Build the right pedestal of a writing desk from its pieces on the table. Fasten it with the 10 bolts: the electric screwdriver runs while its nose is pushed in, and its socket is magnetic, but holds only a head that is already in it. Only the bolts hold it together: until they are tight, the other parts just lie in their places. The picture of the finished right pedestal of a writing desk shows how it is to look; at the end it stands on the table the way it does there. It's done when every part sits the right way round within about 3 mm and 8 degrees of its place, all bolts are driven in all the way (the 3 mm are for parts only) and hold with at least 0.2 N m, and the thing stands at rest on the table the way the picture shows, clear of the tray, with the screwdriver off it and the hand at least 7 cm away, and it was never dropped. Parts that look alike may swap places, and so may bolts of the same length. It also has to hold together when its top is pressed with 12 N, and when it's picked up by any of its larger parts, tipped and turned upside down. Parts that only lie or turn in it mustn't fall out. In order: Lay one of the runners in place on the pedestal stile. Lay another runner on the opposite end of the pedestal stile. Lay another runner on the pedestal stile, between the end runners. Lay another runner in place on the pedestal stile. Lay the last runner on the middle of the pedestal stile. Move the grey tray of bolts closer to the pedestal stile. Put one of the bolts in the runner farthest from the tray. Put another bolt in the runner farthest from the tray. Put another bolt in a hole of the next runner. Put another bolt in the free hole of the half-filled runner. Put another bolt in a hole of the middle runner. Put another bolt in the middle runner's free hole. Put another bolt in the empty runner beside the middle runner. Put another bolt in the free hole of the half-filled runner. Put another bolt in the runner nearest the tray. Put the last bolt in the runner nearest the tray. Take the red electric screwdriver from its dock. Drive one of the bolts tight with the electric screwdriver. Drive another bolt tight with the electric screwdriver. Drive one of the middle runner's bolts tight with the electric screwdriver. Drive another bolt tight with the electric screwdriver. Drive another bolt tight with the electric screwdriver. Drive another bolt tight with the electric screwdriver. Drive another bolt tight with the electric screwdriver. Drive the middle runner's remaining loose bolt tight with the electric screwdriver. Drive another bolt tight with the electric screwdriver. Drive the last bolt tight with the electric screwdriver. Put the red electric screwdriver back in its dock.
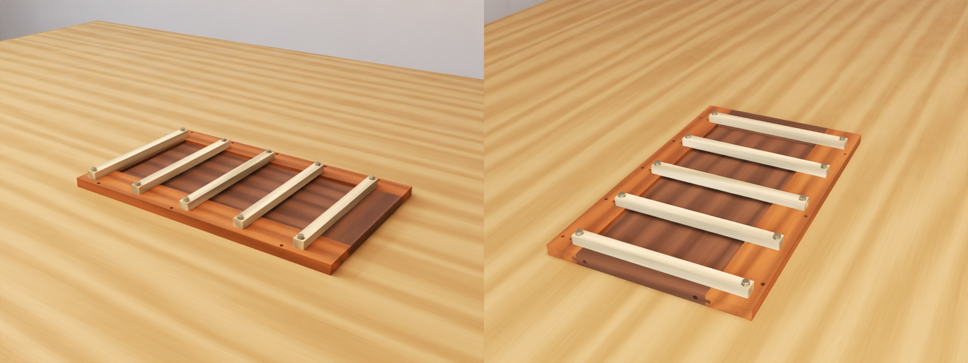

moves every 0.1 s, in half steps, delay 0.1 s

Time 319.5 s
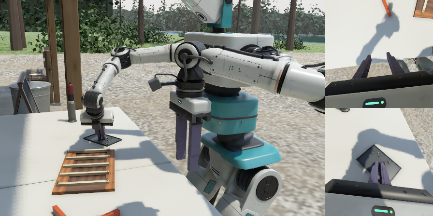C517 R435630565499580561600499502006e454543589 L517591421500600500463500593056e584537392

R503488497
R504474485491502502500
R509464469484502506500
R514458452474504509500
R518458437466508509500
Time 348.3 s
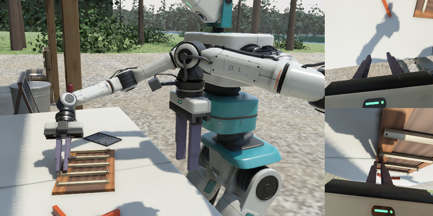C517 R418627476512571431599499516013e461567578 L516591421500600500463500593056e584537392

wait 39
R499498502
R499494504500500500497
R499486510500500500507
R501480517502500499500
R503476532511500499500
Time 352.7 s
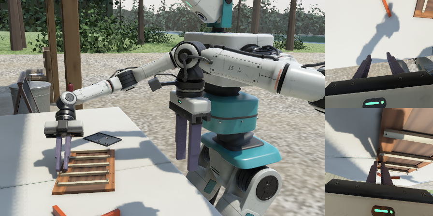C517 R418626477511571431599499516013e460566580 L516591421500600500463500593056e584537392

R507472550519502497500e485460537
R511472570528504497500
R517474588537504496500
R520480599543504496500
R522486604547506495500
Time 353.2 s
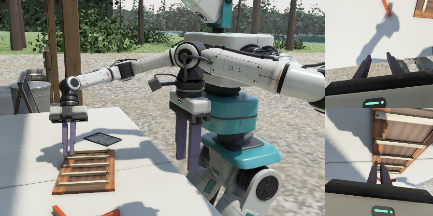C517 R421618493511584447599495512010e457556590 L516591421500600500463500593056e584537392

R521492608547506497500
R521496610547506497500e496460520
R522500612549506497500
R522500612548506499500
R523502610548506499500
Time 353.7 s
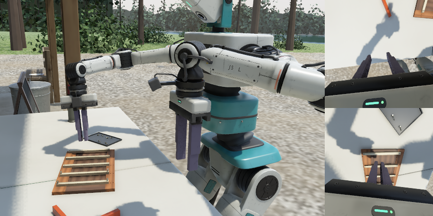C517 R427616523511598486599489502010e456545598 L516591421500600500463500593056e584537392

R520500612548508499500
R520504612548508501500e500482508
R521506610548506501500
R521514608548506501500
R520522605545506502500
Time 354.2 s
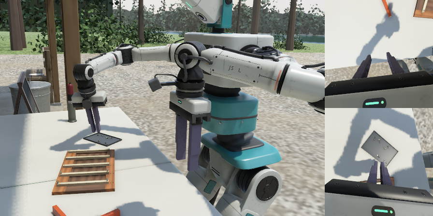C517 R433617554511595529599492491010e457541602 L517591421500600500463500593056e584537392

R518526590539506503500e500502500
R513524570532504503500e498492491
R510520546522502502500 Le500498500
R507518525512502501500e498506493
R501512511
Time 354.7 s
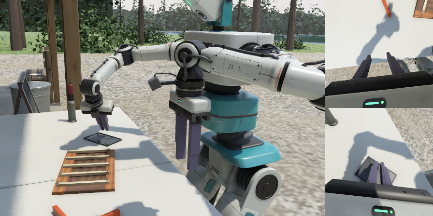C517 R437623576510581557599498484010e457542602 L516591421500600500463500593056e584536392

hold
hold
R502500501
hold
hold
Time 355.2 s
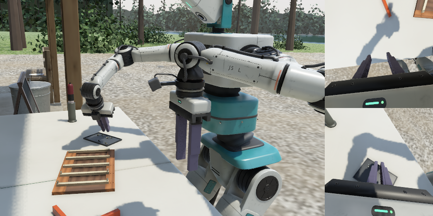C517 R438624577510580559599499484010e457542602 L516591421500600500463500593056e584537392

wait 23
R498500501502498501500
R491502502
R485504502500496500500
R474506505500494500500
R467508505500492500500
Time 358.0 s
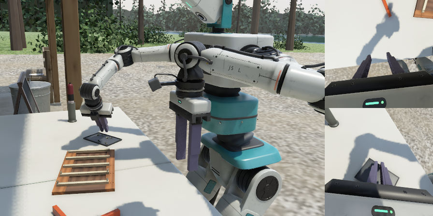C517 R435625578509580560599499486010e457542601 L516591421500600500463500593056e584537392

R467510505500490500500
R472512504500492500500
R481514503500494500500
R489514503
R496512501
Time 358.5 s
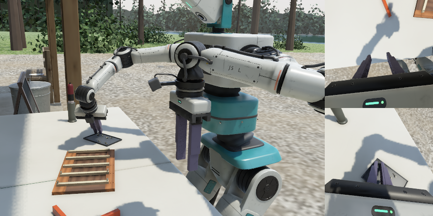C517 R428628579505579560600499493010e456543599 L516591421500600500463500593056e584537392

R498512499
R500508500
R500504500
R500504500500500500490
hold
hold
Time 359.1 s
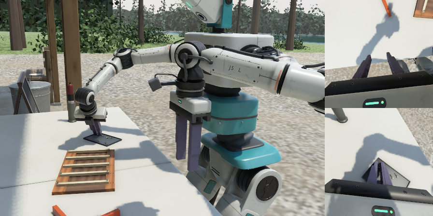C517 R427630579505579561600499493010e456544598 L517591421500600500463500593056e584537392

hold
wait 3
R502504501498500499500
hold
hold
hold
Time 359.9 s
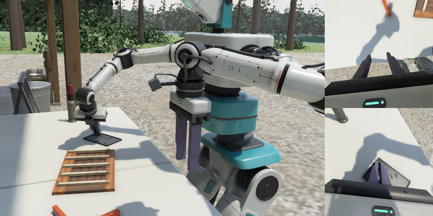C517 R427630579505580560600500493006e456544598 L517591421500600500463500593056e584537392

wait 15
R502498499
R505488497498500499500
R506474487493500502500
R510464474484502506500
R516458452474504509500
R520458437466506509500e509472536
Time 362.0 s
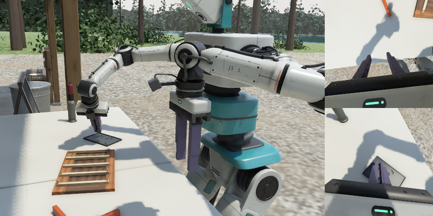C517 R429624574502585553600502492006e457541602 L516591421500600500463500593056e584537392

R524462424459506511500 Le500498500
R527468412455508512500
R531478407453508512500
R533490405454508510500
R532494401452508509500
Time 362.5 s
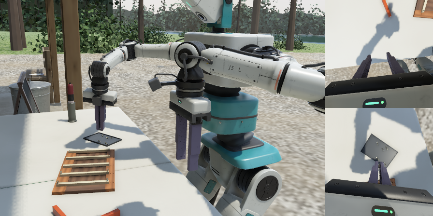C517 R436616551493599516598509483006e460536612 L516591421500600500463500593056e584537392

R532500401452506509500
R532502401452506509500
R532502401452508509500
R532504401450508509500
R531510405450506507500
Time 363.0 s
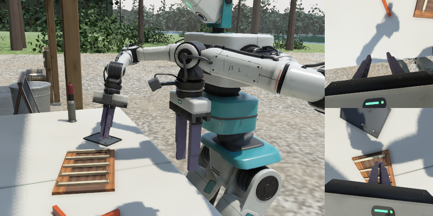C517 R445615524484595472596508472006e463542617 L516591421500600500463500593056e584537392

R530516409452506507500e509542505
R526522414455506506500
R524526430462504504500
R519526449470502504500
R513522468482500503500
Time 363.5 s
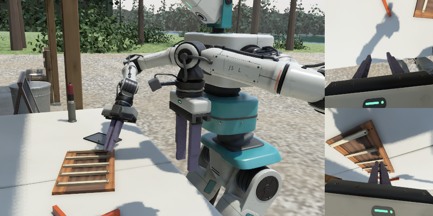C517 R452620502477576439594500465006e465554617 L516591421500600500463500593056e584537392

R506518485491500502500
R502510494
hold
hold
hold
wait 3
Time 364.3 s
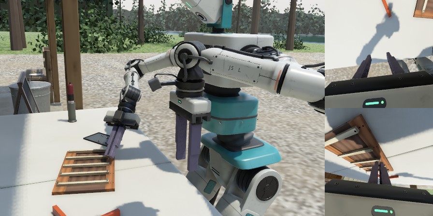C517 R454623498476572434594499465006e467560616 L516591421500600500463500593056e584537392

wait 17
R500504500501500504500
R500506500504500509500
R500506500504500514500
R498506499505500518500
R498508499504500516500
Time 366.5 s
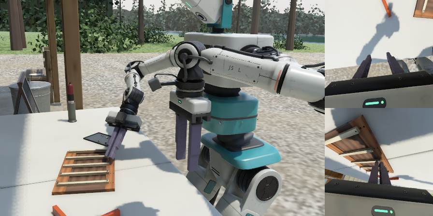C517 R454624498470571436593508465006e467562615 L516591421500600500463500593056e584537392

R500510500503500511500
R500508500502500507500
R500506500
R500506500
R500506500
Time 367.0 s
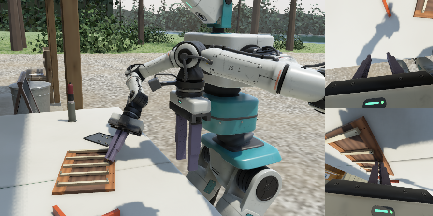C517 R453626498465570438592516465006e468565614 L516591421500600500463500593056e584537392

hold
hold
hold
hold
hold
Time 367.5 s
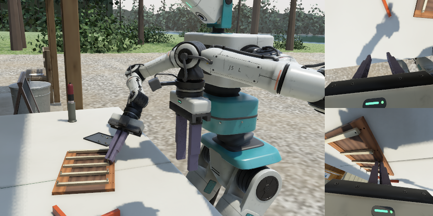C517 R453626498465570437592516465006e468566614 L516591421500600500463500593056e584537392

hold
hold
hold
hold
hold
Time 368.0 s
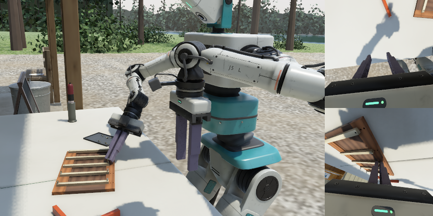C517 R453626498465570437592516465006e468566614 L517591421500600500463500593056e584537392

hold
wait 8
R499502502
R499500502
R499502502
R499504502
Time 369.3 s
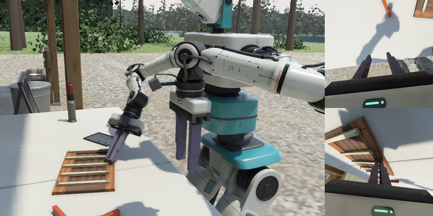C517 R453626498465570438592515465006e468565614 L516591421500600500463500593056e584537392

hold
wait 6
R500504500
R501500498
R499500498
R499502498
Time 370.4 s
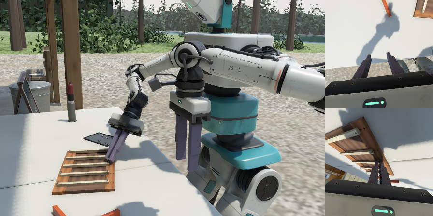C517 R454626498465570438592515465006e468565614 L516591421500600500463500593056e584537392

R500504500
hold
R500502500
hold
hold
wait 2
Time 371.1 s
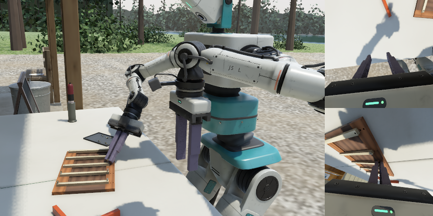C517 R453627498465570438592515465006e468566614 L516591421500600500463500593056e584537392

R500502500
R500504500500500500514
R500502500500500500507
hold
hold
hold
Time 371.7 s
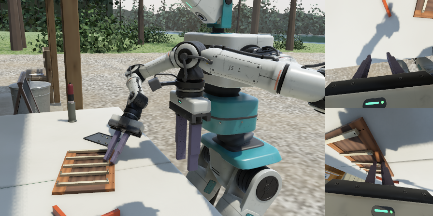C517 R453627498465570438592515465013e468566614 L516591421500600500463500593056e584537392

hold
hold
hold
hold
hold
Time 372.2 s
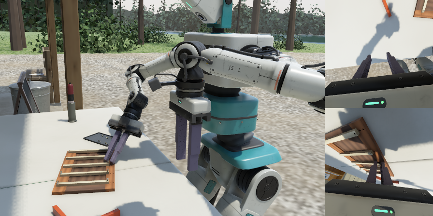C517 R453627498465570438592515465013e468566614 L516591421500600500463500593056e584537392

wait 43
R499498502
R499494504
R500486506
R504480509499502498497
R499476516497508487507
R495474524496514476500e498466522
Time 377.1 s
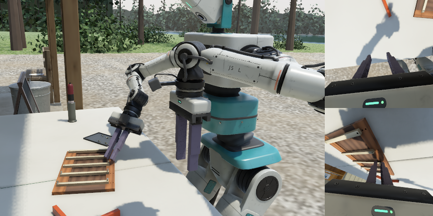C517 R454625500465570438592515465013e468564615 L516591421500600500463500593056e584537392

R492474529493522465500
R488474536490530454500
R483476539491536445500
R480480540494538442500
R482484541496540441500
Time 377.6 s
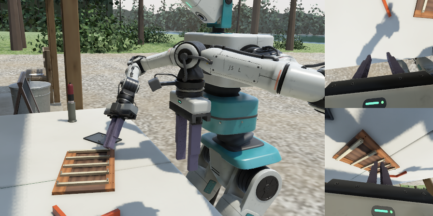C517 R451617508477577440580479443010e470555623 L516591421500600500463500593056e584537392

R482490543498542441500
R481496545500542442500
R481500546502542442500
R481502546506544443500
R479500546508544444500e498488501
